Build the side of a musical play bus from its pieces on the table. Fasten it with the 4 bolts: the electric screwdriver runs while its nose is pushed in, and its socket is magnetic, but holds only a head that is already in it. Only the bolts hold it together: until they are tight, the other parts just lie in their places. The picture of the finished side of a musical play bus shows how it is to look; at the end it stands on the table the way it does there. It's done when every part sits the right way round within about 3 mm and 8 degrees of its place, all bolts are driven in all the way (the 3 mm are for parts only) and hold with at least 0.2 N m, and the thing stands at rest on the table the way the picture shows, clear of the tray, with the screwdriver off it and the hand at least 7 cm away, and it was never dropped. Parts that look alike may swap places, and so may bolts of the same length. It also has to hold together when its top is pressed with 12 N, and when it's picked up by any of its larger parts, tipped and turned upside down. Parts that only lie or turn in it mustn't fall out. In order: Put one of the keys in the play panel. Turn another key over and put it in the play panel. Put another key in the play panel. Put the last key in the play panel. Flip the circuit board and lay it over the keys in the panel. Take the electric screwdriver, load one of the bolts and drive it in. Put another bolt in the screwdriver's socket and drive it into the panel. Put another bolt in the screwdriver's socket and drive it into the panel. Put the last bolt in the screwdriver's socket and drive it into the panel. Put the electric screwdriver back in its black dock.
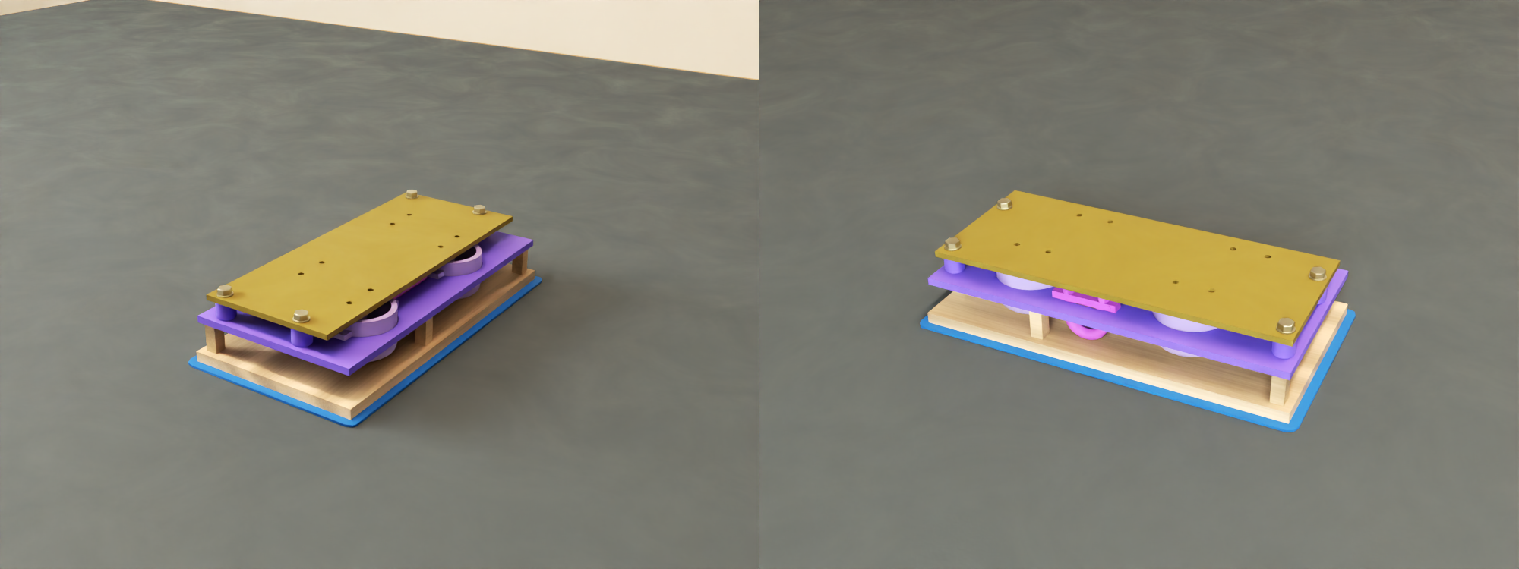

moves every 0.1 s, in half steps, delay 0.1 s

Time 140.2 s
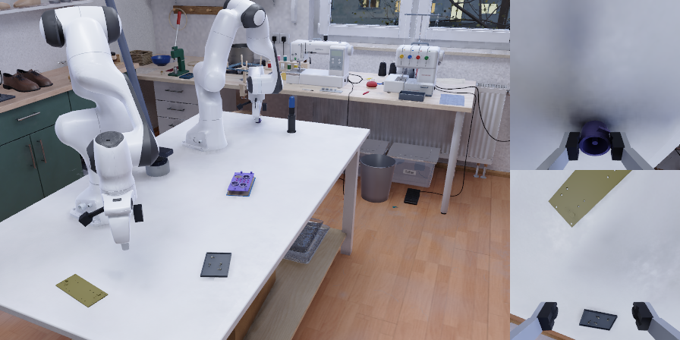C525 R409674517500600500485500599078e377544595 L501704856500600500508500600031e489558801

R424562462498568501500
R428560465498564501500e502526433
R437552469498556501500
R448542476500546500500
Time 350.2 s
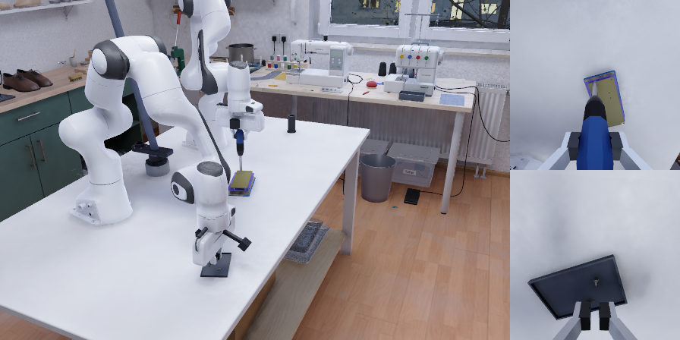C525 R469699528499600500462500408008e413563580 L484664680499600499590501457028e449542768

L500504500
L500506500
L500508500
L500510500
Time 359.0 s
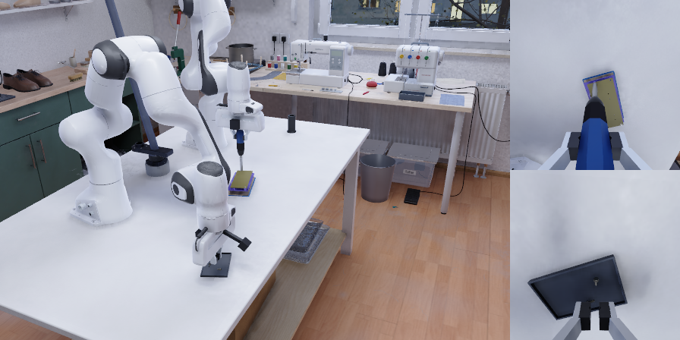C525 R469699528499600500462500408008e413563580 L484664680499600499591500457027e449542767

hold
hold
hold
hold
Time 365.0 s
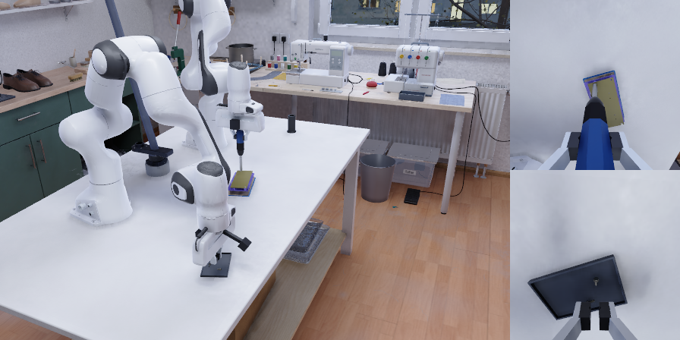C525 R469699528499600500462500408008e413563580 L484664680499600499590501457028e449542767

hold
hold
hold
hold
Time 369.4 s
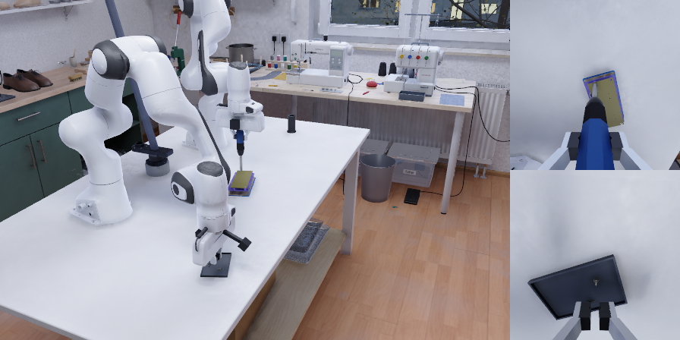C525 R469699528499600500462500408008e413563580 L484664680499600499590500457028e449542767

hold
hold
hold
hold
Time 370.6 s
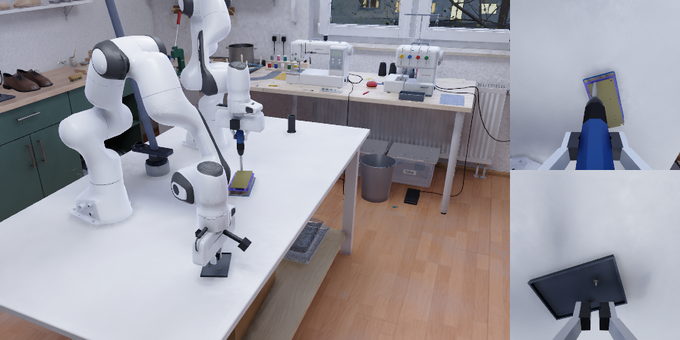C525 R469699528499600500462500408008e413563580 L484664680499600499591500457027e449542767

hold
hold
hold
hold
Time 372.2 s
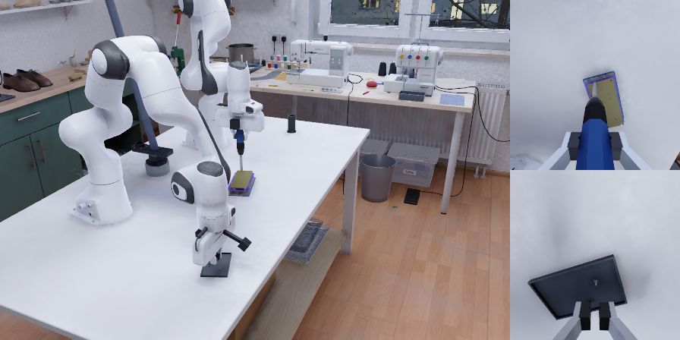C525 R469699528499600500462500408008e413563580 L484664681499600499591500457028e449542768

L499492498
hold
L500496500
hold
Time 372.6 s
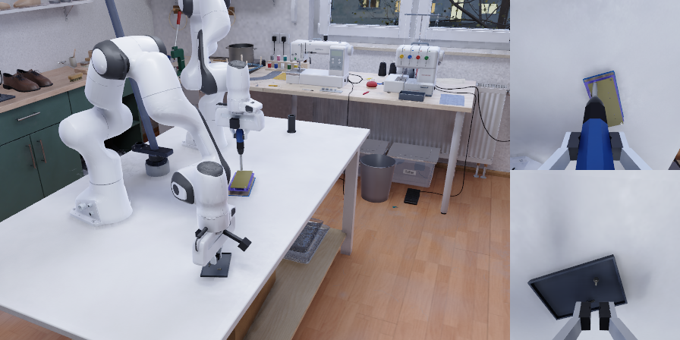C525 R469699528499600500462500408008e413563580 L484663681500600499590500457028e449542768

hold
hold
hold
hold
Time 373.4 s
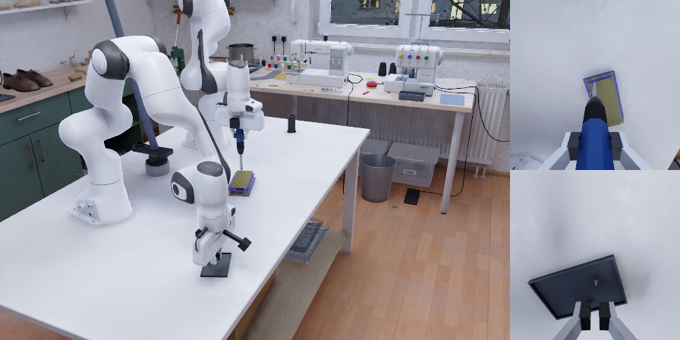C525 R469699528499600500462500408008e413563580 L484663681500600499590500457028e449542769

hold
hold
L500498500
hold
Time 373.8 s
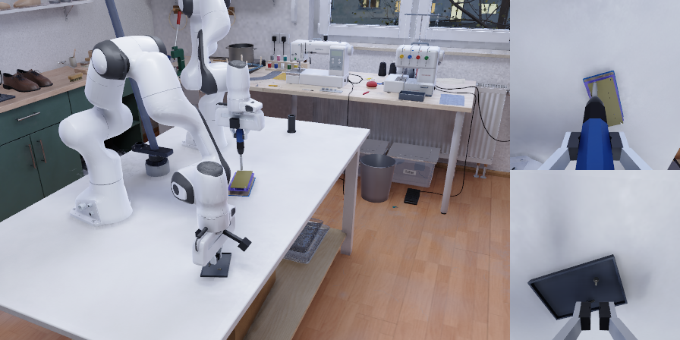C525 R469699528499600500462500408008e413563580 L484663681500600499590500457028e449542769

hold
L500500500
L500498500
hold
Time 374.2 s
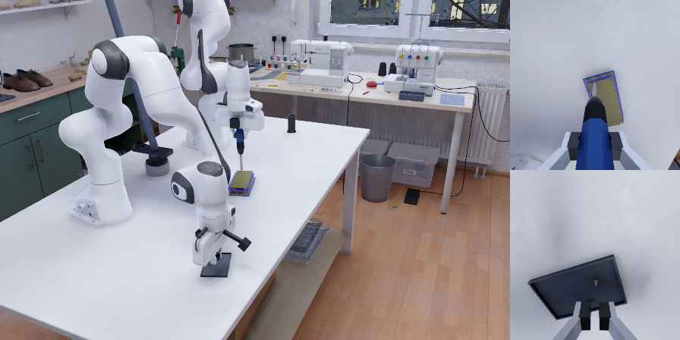C525 R469699528499600500462500408008e413563580 L484663681500600499590500457028e449542768

hold
hold
hold
hold
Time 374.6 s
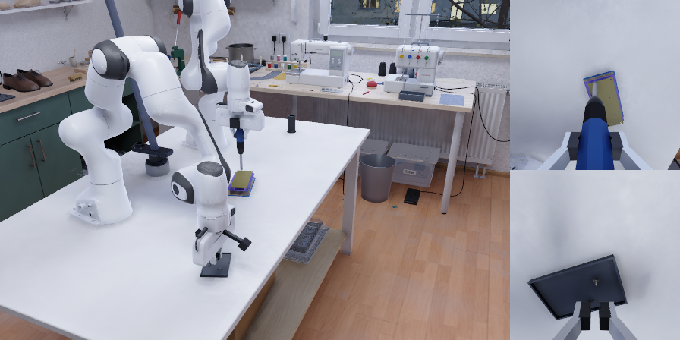C525 R469699528499600500462500408008e413563580 L484663681499600499590500457028e448542769

hold
hold
hold
hold
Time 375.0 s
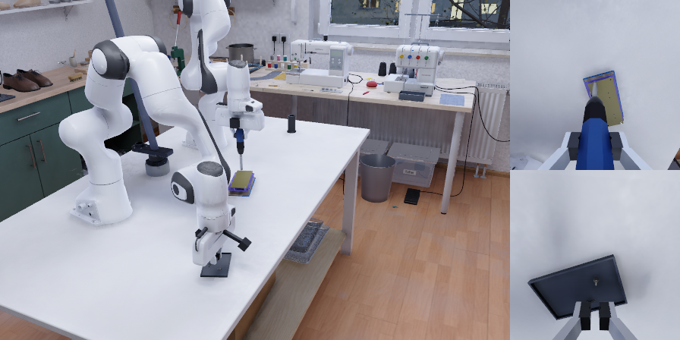C525 R469699528499600500462500408008e413563580 L484663681499600499590500457028e448542769

hold
hold
hold
hold
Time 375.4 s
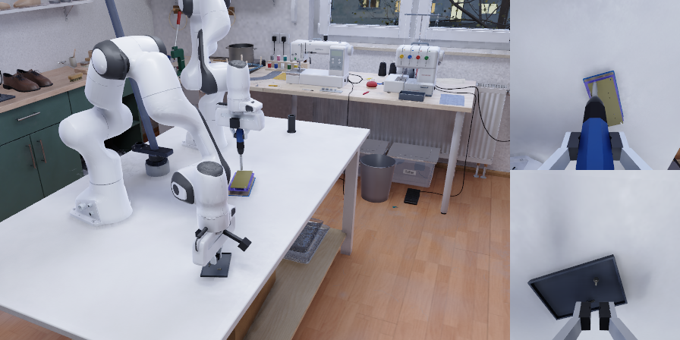C525 R469699528499600500462500408008e413563580 L484663681500600499590500457028e448542769

hold
hold
hold
hold
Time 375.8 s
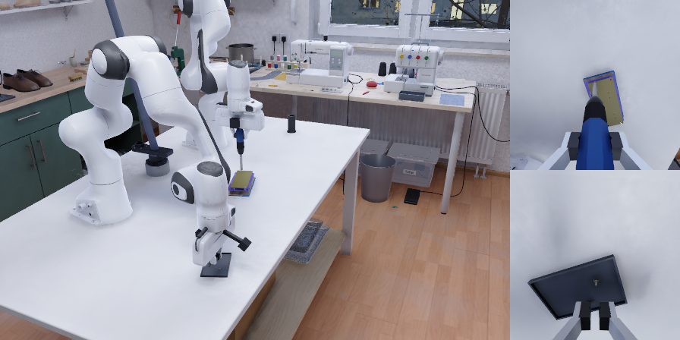C525 R469699528499600500462500408008e413563580 L484663681500600499590500457028e448542769

hold
hold
hold
hold
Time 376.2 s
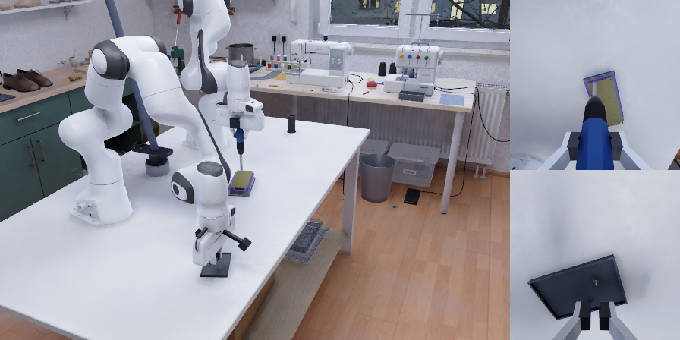C525 R469699528499600500462500408008e413563580 L484663681499600499590500457028e449542769

hold
hold
hold
hold
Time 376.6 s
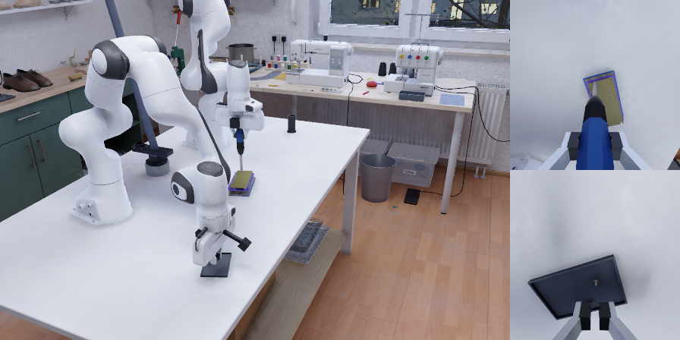C525 R469699528499600500462500408008e413563580 L484663681499600499590500457028e448542769

hold
hold
hold
hold
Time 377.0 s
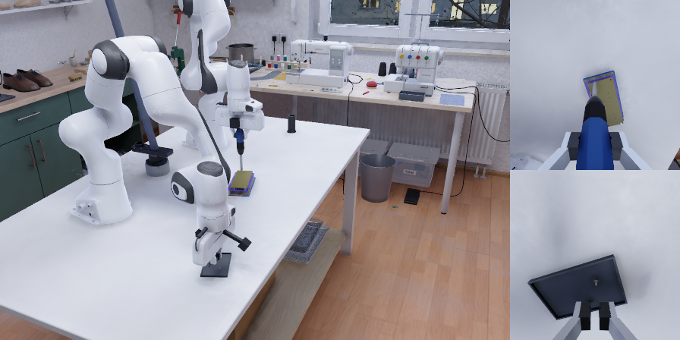C525 R469699528499600500462500408008e413563580 L484663681500600499590500457028e448542769

hold
hold
hold
hold
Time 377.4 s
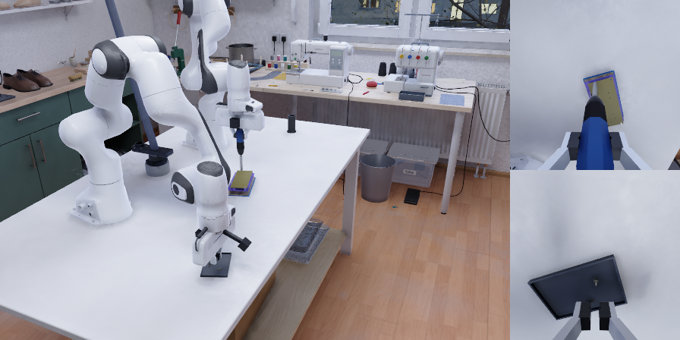C525 R469699528499600500462500408008e413563580 L484663681499600499590500457028e449542769

hold
hold
hold
hold
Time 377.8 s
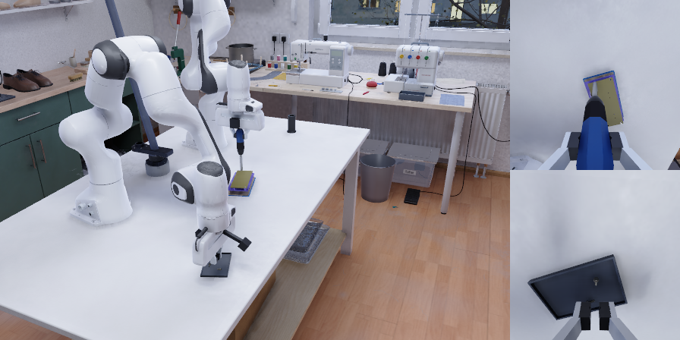C525 R469699528499600500462500408008e413563580 L484663681499600499590500457028e448542769

hold
hold
hold
hold
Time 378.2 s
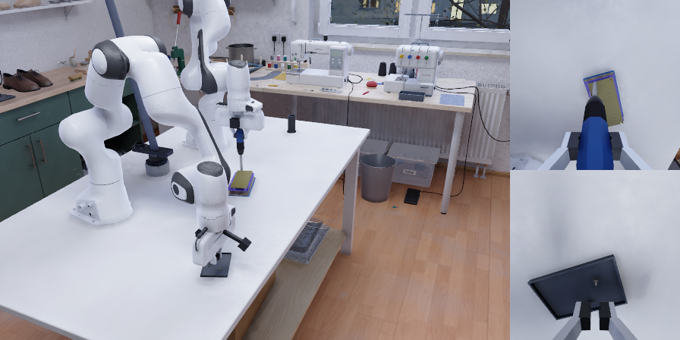C525 R469699528499600500462500408008e413563580 L484663681499600499590500457028e448542769

hold
hold
hold
hold
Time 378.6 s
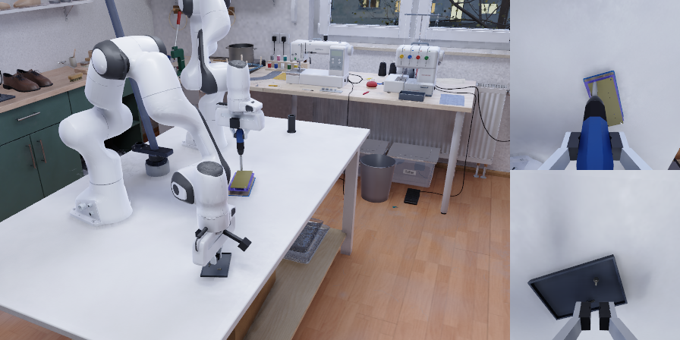C525 R469699528499600500462500408008e413563580 L484663681499600499590500457028e448542769

hold
hold
hold
hold
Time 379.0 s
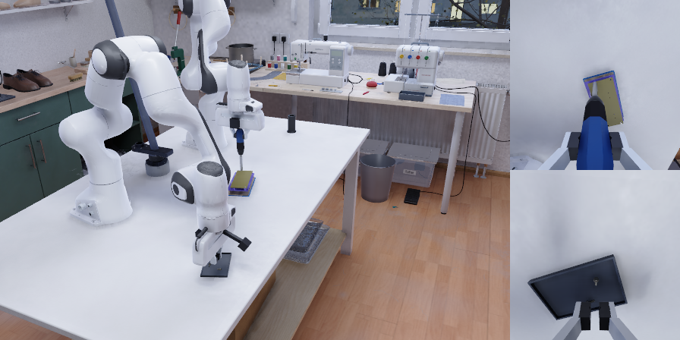C525 R469699528499600500462500408008e413563580 L484663681499600499590500457028e448542769

hold
hold
L500496500
hold
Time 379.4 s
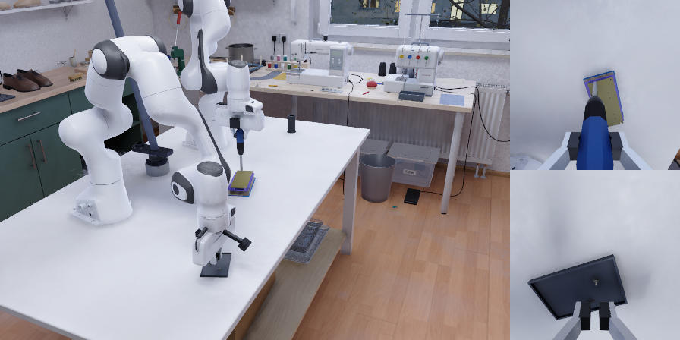C525 R469699528499600500462500408008e413563580 L484663681499600499590500457028e449542769

L499494498
hold
L500496500
hold
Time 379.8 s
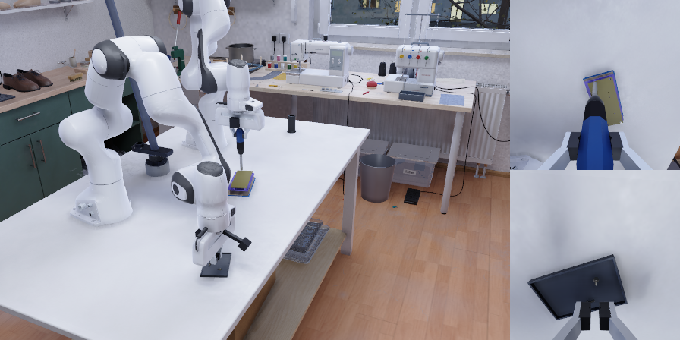C525 R469699528499600500462500408008e413563580 L484662680500600499590500457028e448542769

hold
L500498500
hold
hold
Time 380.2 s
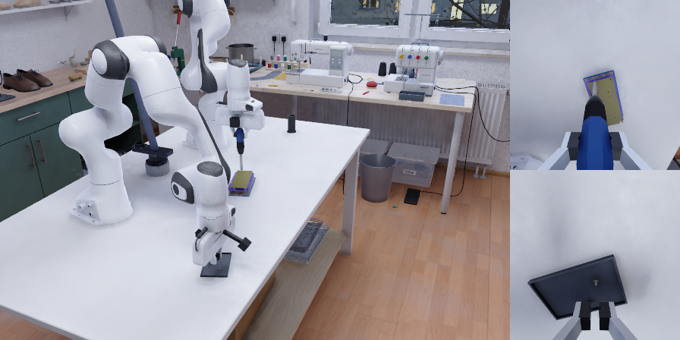C525 R469699528499600500462500408008e413563580 L484662681500600499590500457028e448542769

hold
hold
hold
hold
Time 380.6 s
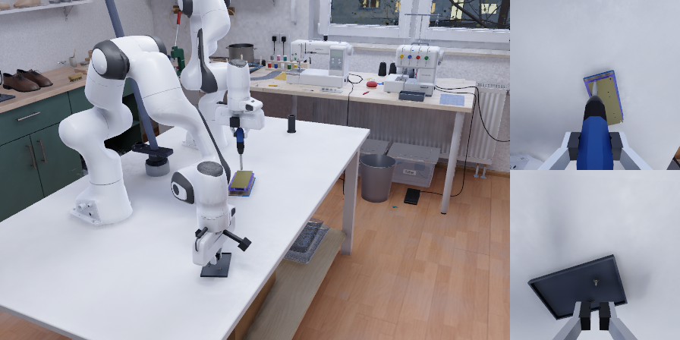C525 R469699528499600500462500408008e413563580 L484662680499600499590500457028e448542769

hold
hold
hold
hold
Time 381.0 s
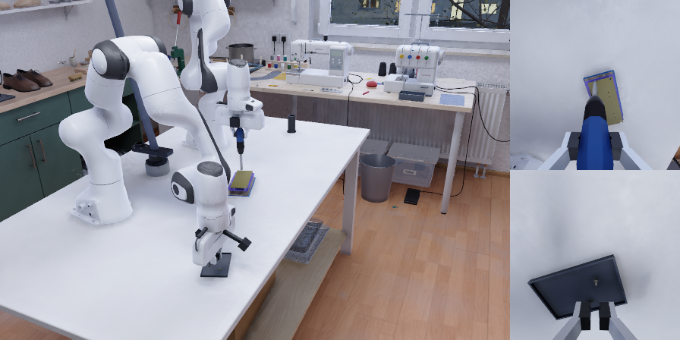C525 R469699528499600500462500408008e413563580 L484662680499600499590500457028e448542769

hold
hold
hold
hold
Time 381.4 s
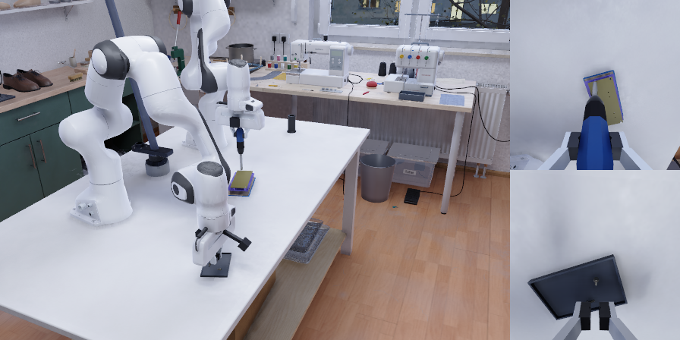C525 R469699528499600500462500408008e413563580 L484662680499600499590500457028e448542769

hold
hold
hold
hold
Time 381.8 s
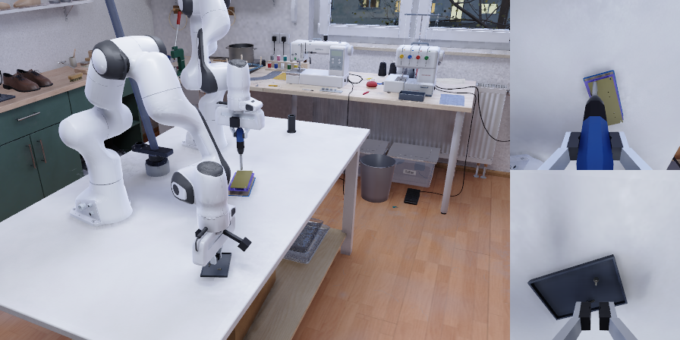C525 R469699528499600500462500408008e413563580 L484662680499600499590500457028e448542769

hold
hold
hold
hold
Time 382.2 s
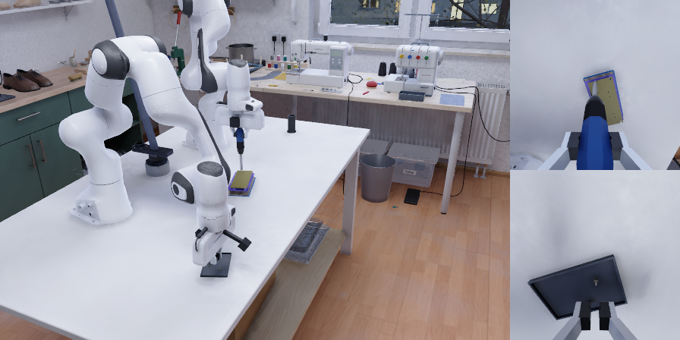C525 R469699528499600500462500408008e413563580 L484662680499600499590500457028e448542769

hold
hold
hold
hold
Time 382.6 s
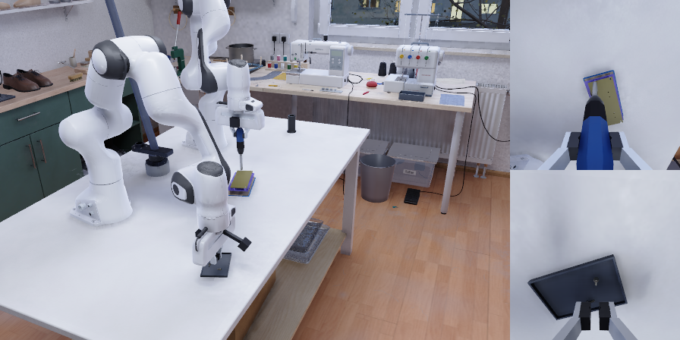C525 R469699528499600500462500408008e413563580 L484662680499600499590500457028e448542769

hold
hold
hold
hold
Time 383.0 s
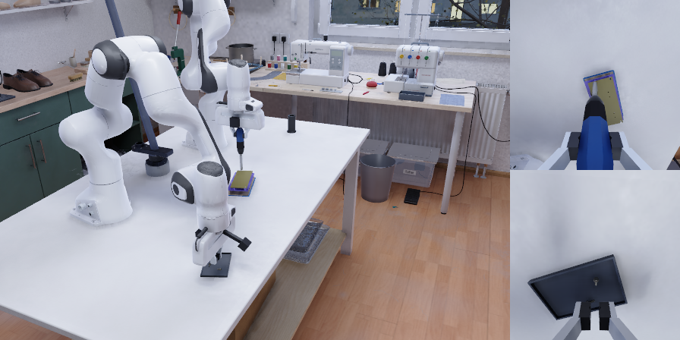C525 R469699528499600500462500408008e413563580 L484662680499600499590500457028e448542769

hold
hold
hold
hold
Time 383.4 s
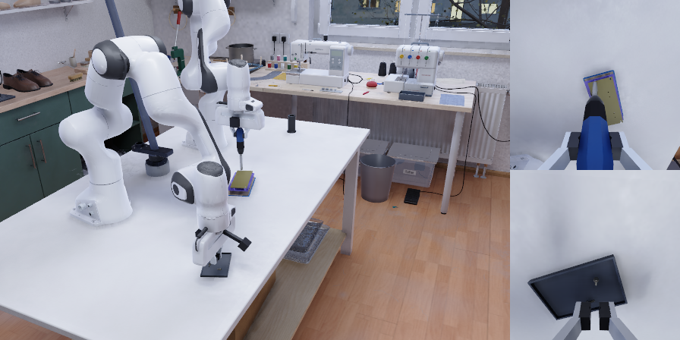C525 R469699528499600500462500408008e413563580 L484662680499600499590500457028e448542769

hold
hold
hold
hold
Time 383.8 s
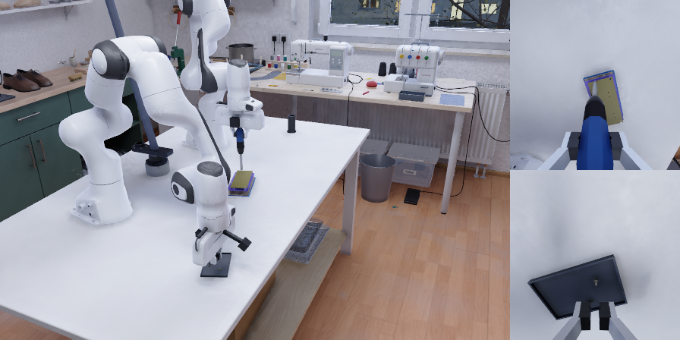C525 R469699528499600500462500408008e413563580 L484662680499600499590500457028e448542769

hold
hold
hold
hold
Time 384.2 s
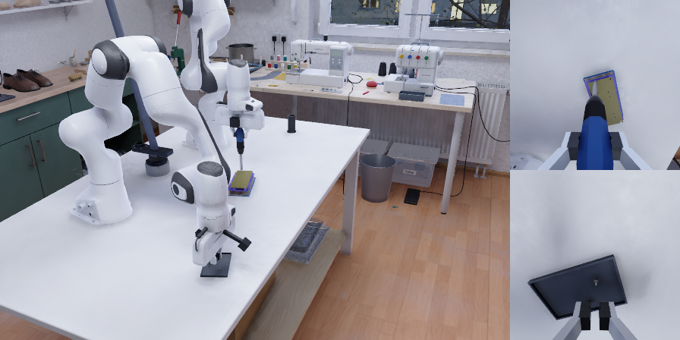C525 R469699528499600500462500408008e413563580 L484662680499600499590500457028e448542769

hold
hold
hold
hold
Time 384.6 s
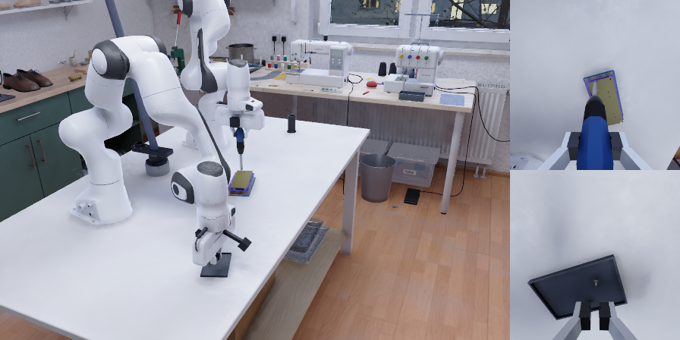C525 R469699528499600500462500408008e413563580 L484662680499600499590500457028e448542769

hold
hold
hold
hold
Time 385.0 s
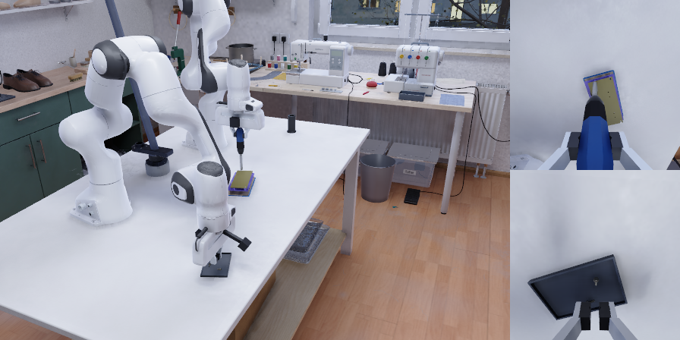C525 R469699528499600500462500408008e413563580 L484662680499600499590500457028e448542769

hold
hold
hold
hold
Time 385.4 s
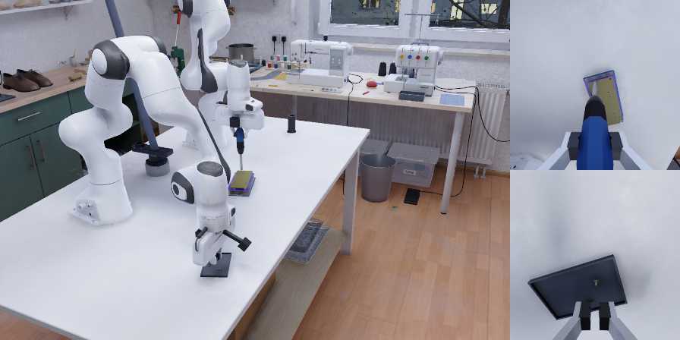C525 R469699528499600500462500408008e413563580 L484662680499600499590500457028e448542769

hold
hold
hold
hold
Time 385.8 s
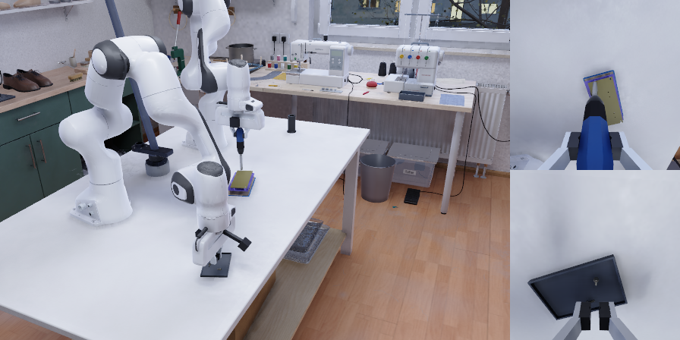C525 R469699528499600500462500408008e413563580 L484662680499600499590500457028e448542769

hold
hold
hold
hold
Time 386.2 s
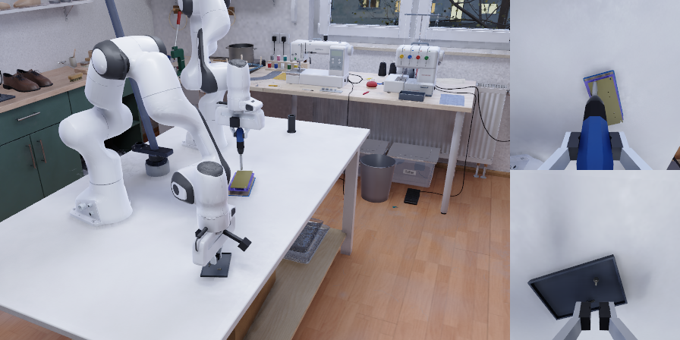C525 R469699528499600500462500408008e413563580 L484662680499600499590500457028e448542769

hold
hold
hold
hold
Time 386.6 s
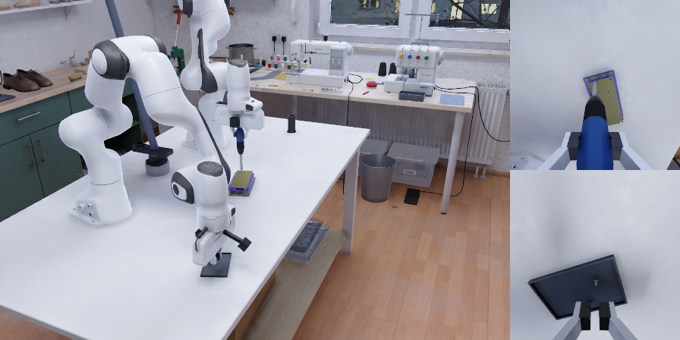C525 R469699528499600500462500408008e413563580 L484662680499600499590500457028e448542769

hold
hold
hold
hold
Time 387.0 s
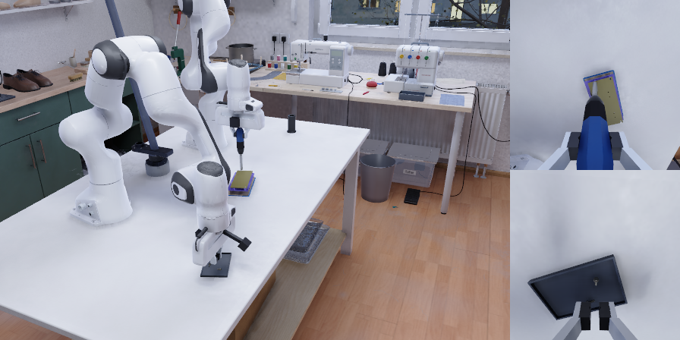C525 R469699528499600500462500408008e413563580 L484662680499600499590500457028e448542769

hold
hold
hold
hold
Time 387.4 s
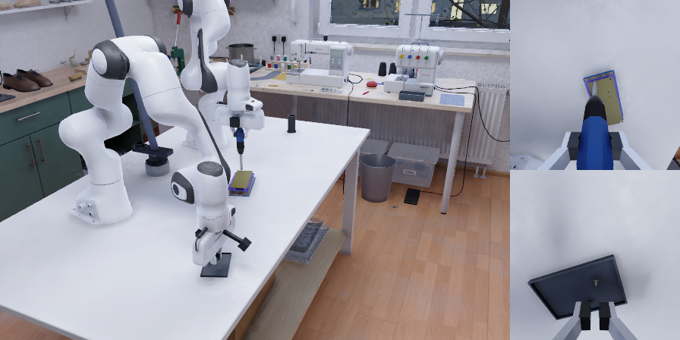C525 R469699528499600500462500408008e413563580 L484662680499600499590500457028e448542769

hold
hold
hold
hold
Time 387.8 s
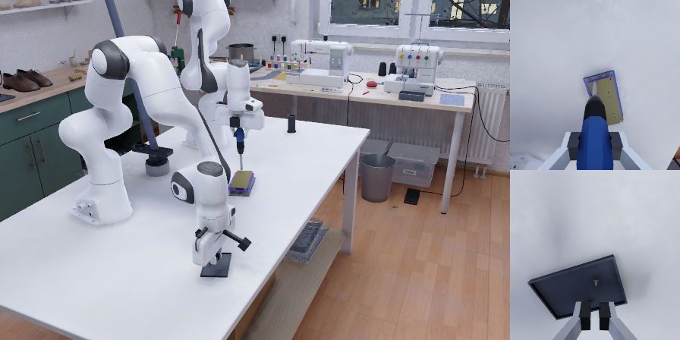C525 R469699528499600500462500408008e413563580 L484662680499600499590500457028e448542769

hold
hold
hold
hold
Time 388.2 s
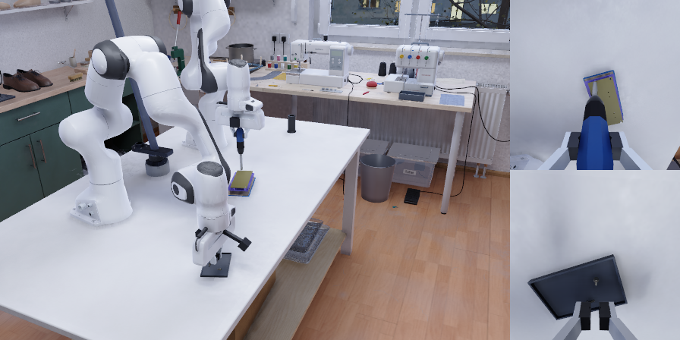C525 R469699528499600500462500408008e413563580 L484662680499600499590500457028e448542769

hold
hold
hold
hold
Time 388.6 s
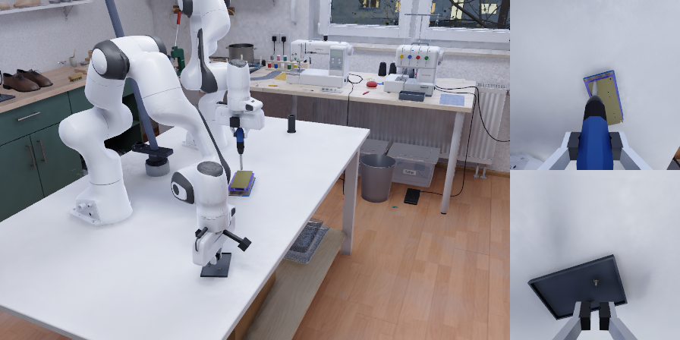C525 R469699528499600500462500408008e413563580 L484662680499600499590500457028e448542769

hold
hold
hold
hold
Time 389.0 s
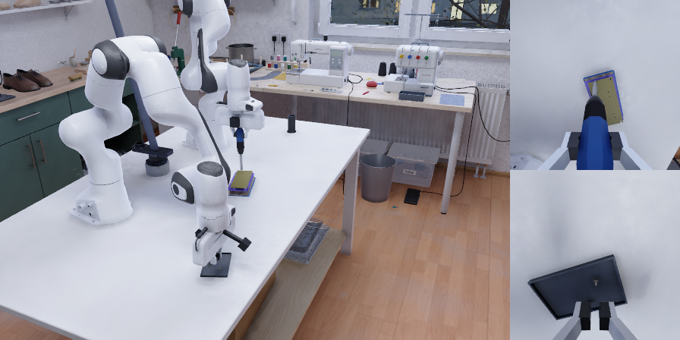C525 R469699528499600500462500408008e413563580 L484662680499600499590500457028e448542769

hold
hold
hold
hold
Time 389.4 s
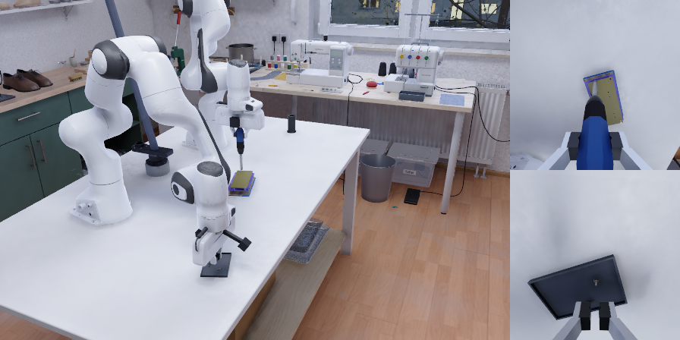C525 R469699528499600500462500408008e413563580 L484662680499600499590500457028e448542769

hold
hold
hold
hold
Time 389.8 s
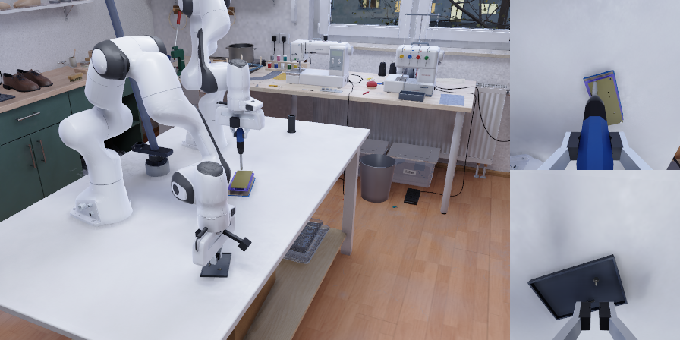C525 R469699528499600500462500408008e413563580 L484662680499600499590500457028e448542769

hold
hold
hold
hold
